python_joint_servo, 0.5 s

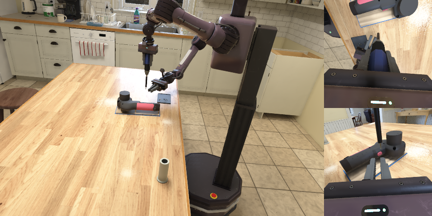R joints 59 29 -123 75 35 24 -108, 494 49 94, 26 95 -16, 96 -27 -4, 10. L joints 114 25 -114 93 -70 22 73, 514 85 285, 1 -8 -100, 100 8 0, 32. Torso joints 780. Base. Camera -25 1327 725, 28 -83 -48, -93 -36 9
right.servo_j([1.036, 0.509, -2.139, 1.300, 0.617, 0.426, -1.886])
right.gripper.move(0.010)
left.servo_j([1.986, 0.429, -1.989, 1.627, -1.229, 0.380, 1.272])
left.gripper.move(0.032)
torso.move(0.780)
base.move(0.000, 0.000, 0.000)

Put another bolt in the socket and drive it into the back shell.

right.servo_j([1.178, 0.651, -2.063, 1.577, 0.140, 0.200, -1.294])
left.servo_j([1.951, 0.409, -2.120, 1.345, -1.187, 0.462, 1.017])
left.gripper.move(0.000)
